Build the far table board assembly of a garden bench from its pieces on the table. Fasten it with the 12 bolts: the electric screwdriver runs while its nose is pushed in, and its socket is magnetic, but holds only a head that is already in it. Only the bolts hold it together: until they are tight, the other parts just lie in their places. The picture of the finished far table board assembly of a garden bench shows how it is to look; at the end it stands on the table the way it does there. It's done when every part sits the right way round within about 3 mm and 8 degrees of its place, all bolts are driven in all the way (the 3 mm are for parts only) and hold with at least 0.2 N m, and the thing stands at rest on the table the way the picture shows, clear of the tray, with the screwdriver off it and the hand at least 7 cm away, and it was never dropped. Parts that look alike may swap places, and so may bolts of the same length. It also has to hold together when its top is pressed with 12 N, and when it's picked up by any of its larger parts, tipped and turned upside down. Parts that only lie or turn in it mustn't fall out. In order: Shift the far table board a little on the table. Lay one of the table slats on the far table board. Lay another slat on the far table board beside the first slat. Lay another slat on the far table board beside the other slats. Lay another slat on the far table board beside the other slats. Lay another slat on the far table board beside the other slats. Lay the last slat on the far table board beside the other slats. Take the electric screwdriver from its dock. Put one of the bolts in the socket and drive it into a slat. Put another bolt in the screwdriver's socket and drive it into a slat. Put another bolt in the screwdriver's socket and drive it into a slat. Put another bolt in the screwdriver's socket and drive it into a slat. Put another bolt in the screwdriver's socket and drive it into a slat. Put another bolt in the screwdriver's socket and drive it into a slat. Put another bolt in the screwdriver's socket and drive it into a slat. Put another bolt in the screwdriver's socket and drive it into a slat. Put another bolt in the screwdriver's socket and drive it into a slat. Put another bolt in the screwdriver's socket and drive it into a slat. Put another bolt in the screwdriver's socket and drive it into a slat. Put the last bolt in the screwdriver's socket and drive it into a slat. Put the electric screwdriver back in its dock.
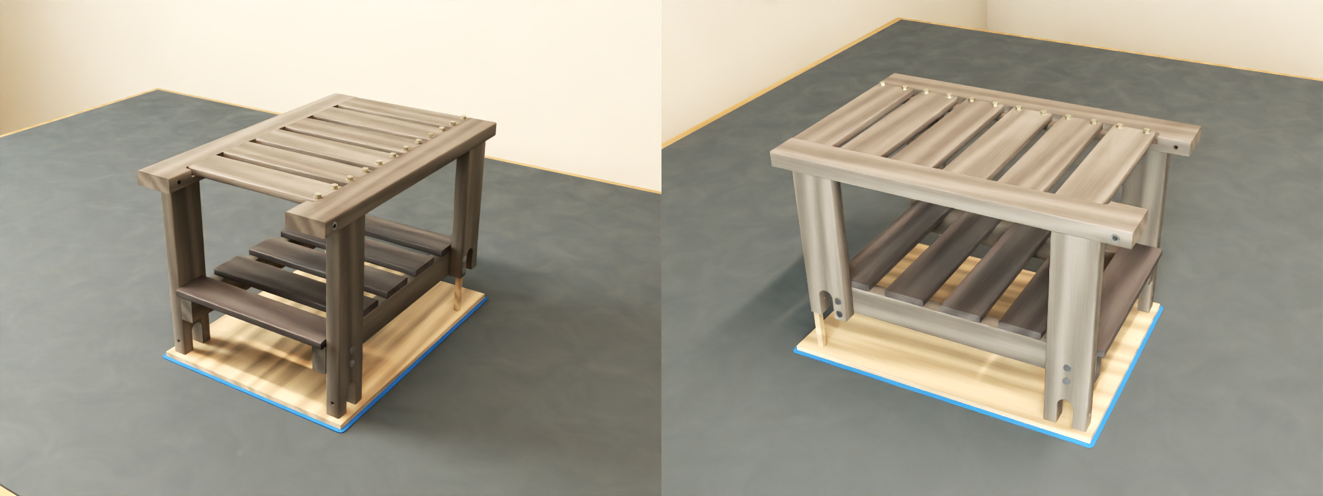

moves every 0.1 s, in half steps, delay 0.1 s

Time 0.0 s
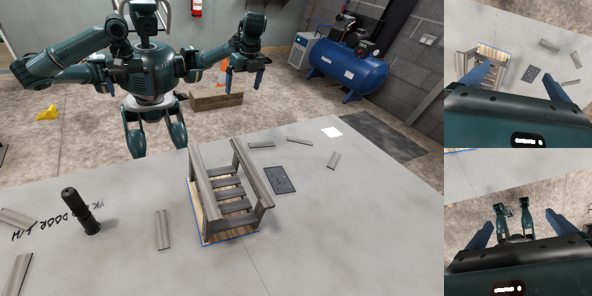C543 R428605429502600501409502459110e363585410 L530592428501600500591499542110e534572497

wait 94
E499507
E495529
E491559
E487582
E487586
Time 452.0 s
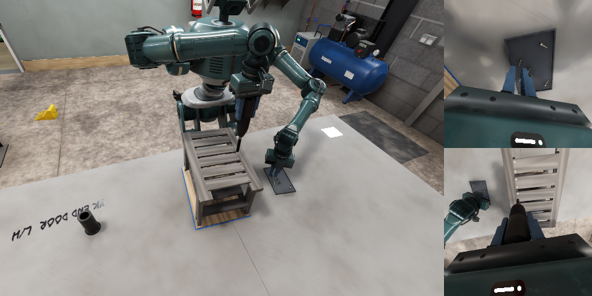C543 R528590384502600501409502459037e456553397 L576676398502600500598498481012e613603463

L499502502
L499502502
hold
hold
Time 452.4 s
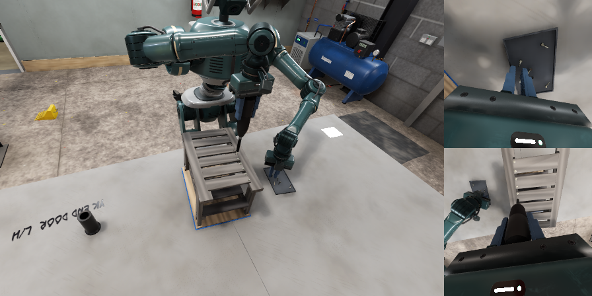C543 R528590384502600501409502459037e456553397 L576677398502600500598498481012e613604462

hold
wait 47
R498500504
R497504507
R497504507
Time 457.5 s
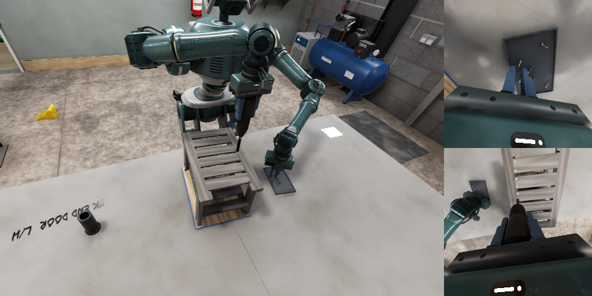C543 R528591385502600501409502459037e455553397 L576677398502600500598498481012e613604463

R498502504
R501502503
R499502502
R500502500
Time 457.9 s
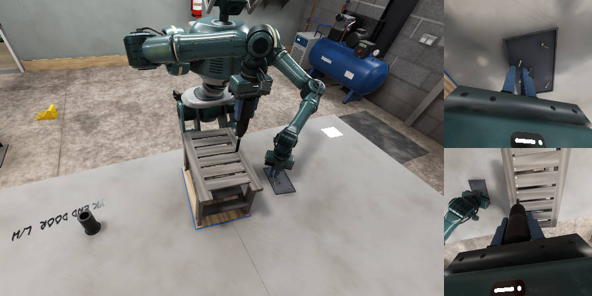C543 R528592385502600501409502459037e455554396 L576677398502600500598498481012e613604463

R500504500
hold
hold
hold
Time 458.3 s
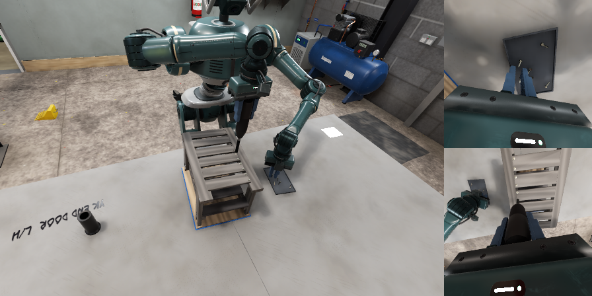C543 R527593385501600501409502459037e455554396 L576677398502600500598498481012e613604463

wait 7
R500498500
R500502500
R500508500
R500510500
R500508500
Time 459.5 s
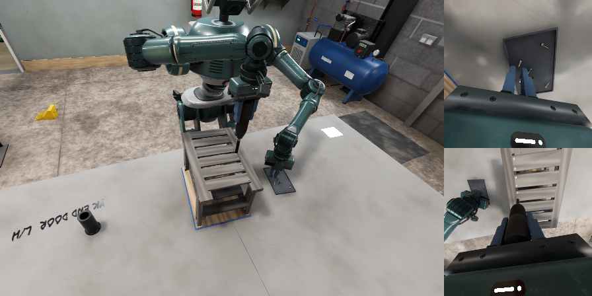C543 R527594385501600501409502459037e454555396 L576677398502600500598498481012e613604463

R500510500
hold
hold
hold
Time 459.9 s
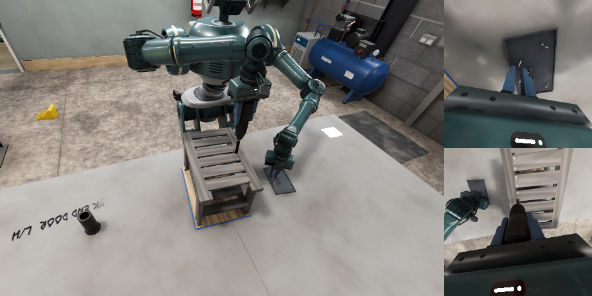C543 R527595386502600501409502459037e454555396 L576676398502600500598498481012e613604463

hold
hold
R501508498e501522494
hold
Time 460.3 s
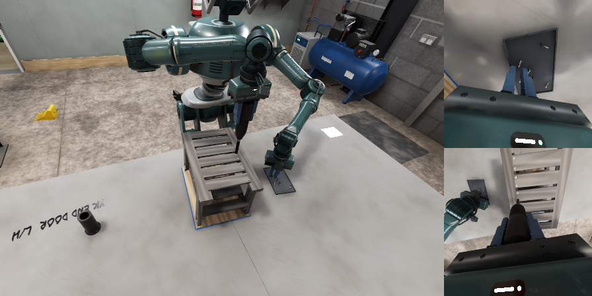C543 R527595386502600501409502459037e454555396 L576677398502600500598498481012e613604463

hold
R500508500
hold
hold
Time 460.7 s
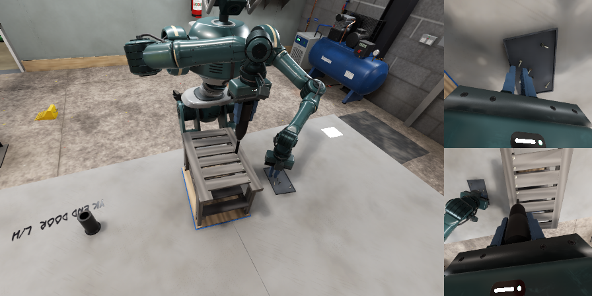C543 R527595385502600501409502459037e455558395 L576676398502600500598498481012e613604463

R501508498
hold
R500510500
hold
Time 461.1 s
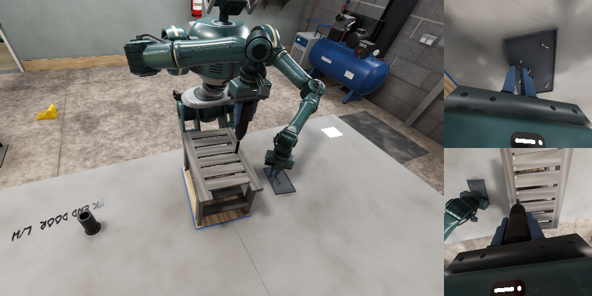C543 R527595385502600501409502459037e455558395 L576676398502600500598498481012e613604463

hold
R501508498
hold
hold
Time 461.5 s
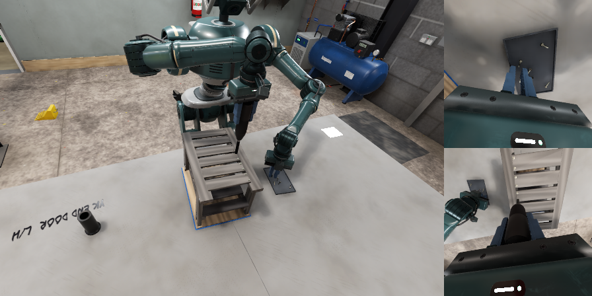C543 R527595386502600501409502459037e455558395 L576676398502600500598498481012e613604463

R500510500
hold
hold
R501508498
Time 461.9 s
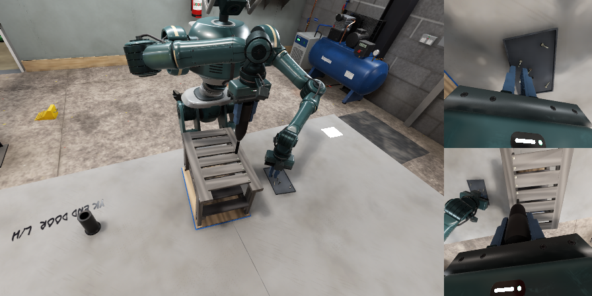C543 R527595386502600501409502459037e455558395 L576676398502600500598498481012e613604463

hold
R501510498
hold
hold
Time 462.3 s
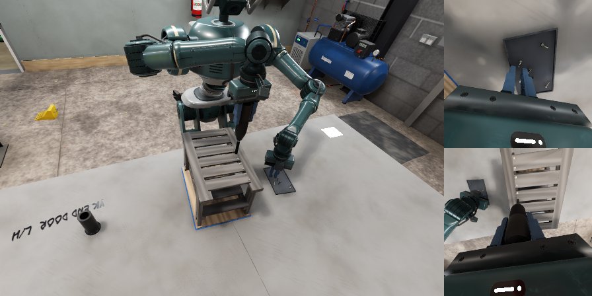C543 R527596385501600501409502459037e455558395 L576676398502600500598498481012e613604463

hold
hold
hold
hold
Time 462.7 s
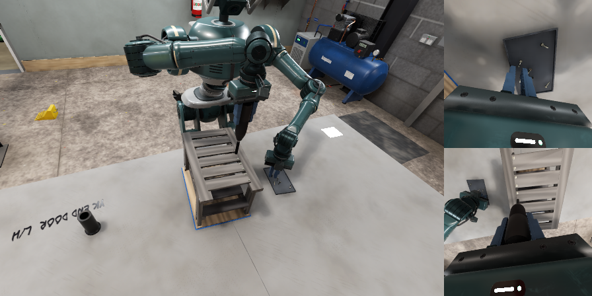C543 R527596385502600501409502459037e455558395 L576676398502600500598498481012e613604463

hold
hold
R500510500
hold
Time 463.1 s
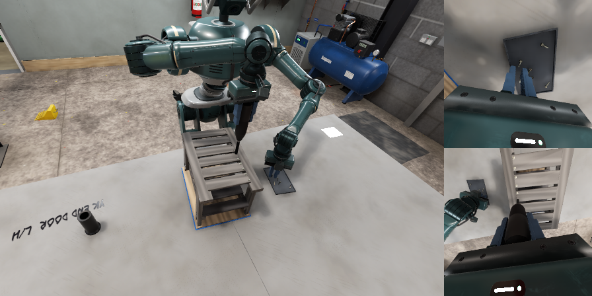C543 R527596385501600501409502459037e455558395 L576676398502600500598498481012e613604463

hold
hold
hold
R501508498 L500502500497500501500
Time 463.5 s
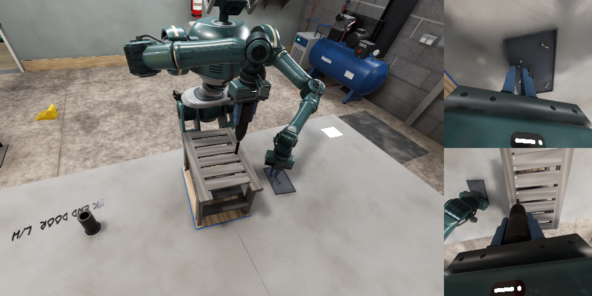C543 R527596386502600501409502459037e454558395 L576676398502600500598498481012e613604463

L501504503490504507500
L500506504484508511500
R500510500 L502510505481510513500
L501512503484508512500
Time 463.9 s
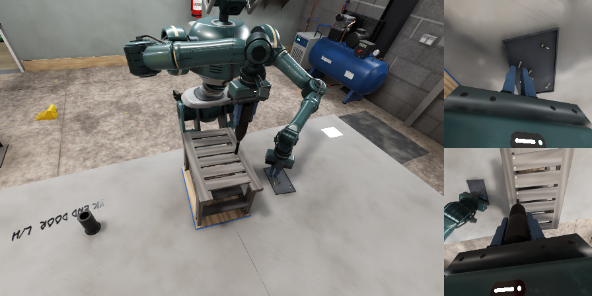C543 R527596385502600501409502459037e454558395 L576677399497600493598501478012e616605466

L501512503490504507500
L500508500
hold
hold
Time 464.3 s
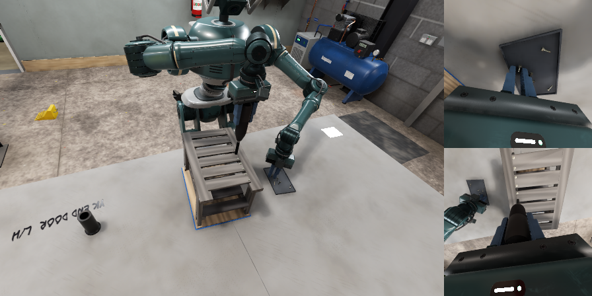C543 R527596386502600501409502459037e454558395 L576679400491599485596505474012e620606471

L500502500500500500495
R501510498
hold
hold
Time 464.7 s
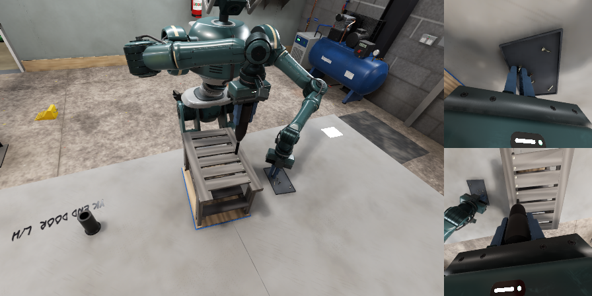C543 R527596386502600501409502459037e454558395 L576679400491599485596505474004e620607471

hold
L501500503
L502500505
L502502505510500493500
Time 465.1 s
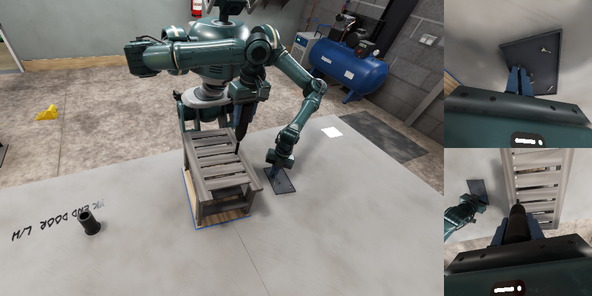C543 R527596385502600501409502459037e455558395 L576679400491599485596504474004e620607471

L501504503519500487500
L500502500522500486500
L502502501516500489500
L502504501507500494500
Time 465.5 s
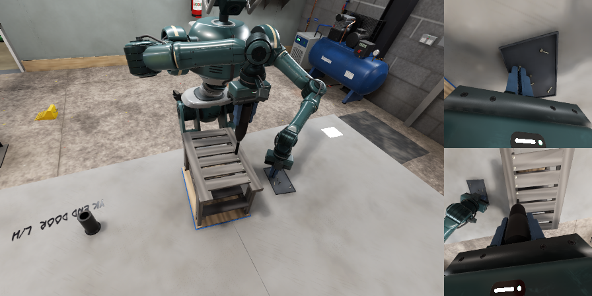C543 R527596385502600501409502459037e455558395 L576680401499600496597500474004e616606466

hold
hold
L500504500500500500495
hold
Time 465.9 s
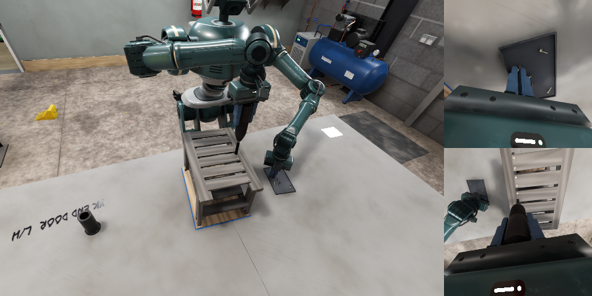C543 R527596386502600501409502459037e455558395 L576680401501600499597498474004e614605464

hold
hold
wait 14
R501506498 L503500499
R501498498 L503492499
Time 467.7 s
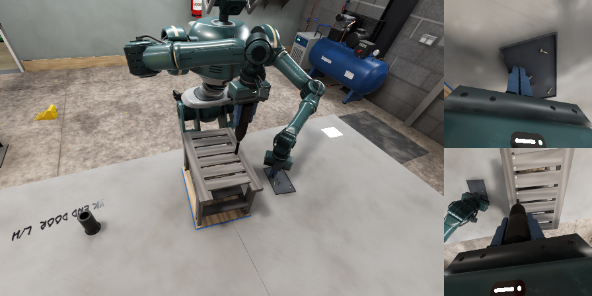C543 R527596386502600501409502459037e455558395 L576680401501600499597499474002e614605464

R500490500 L502478501
R500484500 L498458504
R499476502 L492444507499488508500
R500472504e502480505 L485436515494464524500
